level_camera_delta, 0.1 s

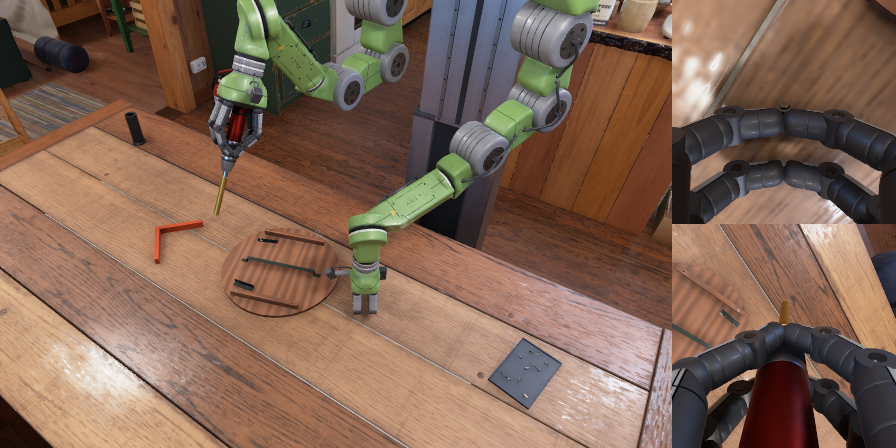R -214 543 817, -28 87 -40, -84 -42 -33, 0, tips 19 -6 146, 18 6 145, -18 9 146, -18 -11 146. L 64 950 739, 0 100 1, -1 -1 100, 0, tips 18 6 131, 18 -7 131, -18 -7 131, -18 7 131. Base. Camera 1710, 0 68 74, 100 0 0

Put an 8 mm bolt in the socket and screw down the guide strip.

R500499500t499509496i500487494m500486493r500514493 L500500500t500499499i500502499m500503498r500498498
